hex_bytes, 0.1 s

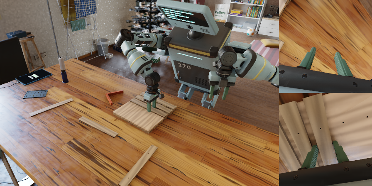R 82 788 1088, 1 100 0, -63 0 -77, 41. L 381 550 860, 0 100 1, 99 0 -13, 50. Base. Camera 818, 0 53 85, 100 -1 0

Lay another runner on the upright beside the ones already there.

8018007C28008008009FA8008008008008008008AB800800800
